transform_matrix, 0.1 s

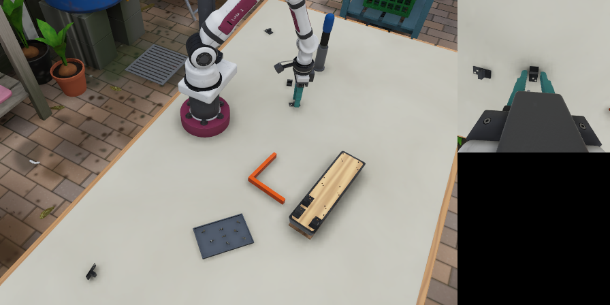R 245 225 781, 0 0 -100, 50 -87 0, 28. Camera 539 -804 1764, -31 55 -78, 87 49 1
matrix: 0.867 0.498 -0.002 0.245 0.498 -0.867 0.000 0.225 -0.002 -0.001 -1.000 0.781; gripper: 0.028

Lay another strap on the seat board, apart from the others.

matrix: 0.867 0.498 0.000 0.244 0.498 -0.867 0.001 0.226 0.000 -0.001 -1.000 0.778
